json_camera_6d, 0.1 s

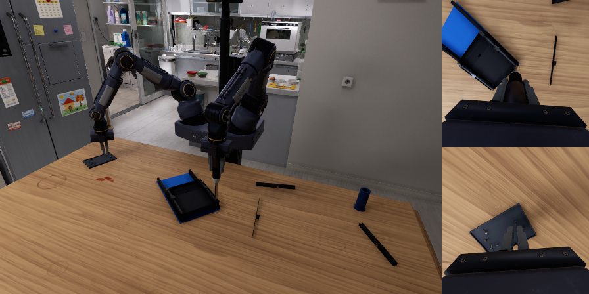R -631 25 1410, -2 89 45, 94 -14 32, 8. L -16 82 985, -2 89 46, 93 19 -32, 32. Base. Camera 723, 3 -89 -46
{"right": {"position": [-0.631, 0.025, 1.410], "rotation": [-0.343, -0.435, 0.833, 0.939, -0.135, 0.316], "gripper": 0.008}, "left": {"position": [-0.016, 0.082, 0.985], "rotation": [0.377, -0.420, 0.826, 0.926, 0.193, -0.324], "gripper": 0.032}, "base": [0.000, 0.000, 0.000]}

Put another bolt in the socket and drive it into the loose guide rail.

{"right": {"position": [-0.631, 0.025, 1.410], "rotation": [-0.343, -0.435, 0.833, 0.939, -0.136, 0.316], "gripper": 0.009}, "left": {"position": [-0.016, 0.083, 0.986], "rotation": [0.377, -0.420, 0.826, 0.926, 0.193, -0.324], "gripper": 0.000}, "base": [0.000, 0.000, 0.000]}
